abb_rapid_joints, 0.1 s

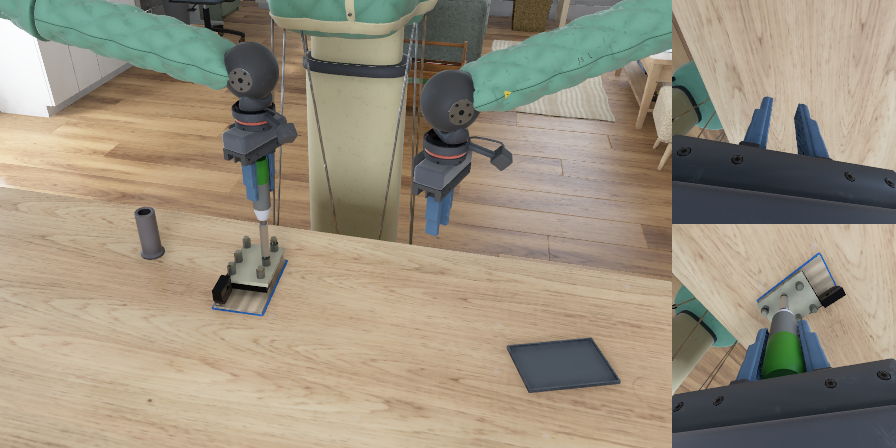R joints 77 32 -103 119 -110 78 20, 579 -13 200, 0 0 -100, 94 -34 0, 31. L joints 75 62 -103 122 69 -72 -45, 589 295 186, 0 0 -100, 94 -34 0, 26. Torso joints 855. Base. Camera 1413 334 721, -81 -21 -55, -24 97 0
T_ROB_R: MoveAbsJ [76.8,32.4,-103.1,118.7,-110.4,78.0,19.7], vmax, fine, tool0;
T_ROB_R: g_MoveTo 31.3;
T_ROB_L: MoveAbsJ [75.4,62.0,-103.1,122.4,69.0,-72.2,-45.4], vmax, fine, tool0;
T_ROB_L: g_MoveTo 26.4;
Set_torso [855.3];
Set_base [0.0,0.0,0.0];

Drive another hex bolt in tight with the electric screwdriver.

T_ROB_R: MoveAbsJ [76.6,32.3,-103.2,118.4,-110.7,77.8,19.5], vmax, fine, tool0;
T_ROB_R: g_MoveTo 0.0;
T_ROB_L: MoveAbsJ [75.4,61.9,-103.1,122.3,69.0,-72.2,-45.4], vmax, fine, tool0;
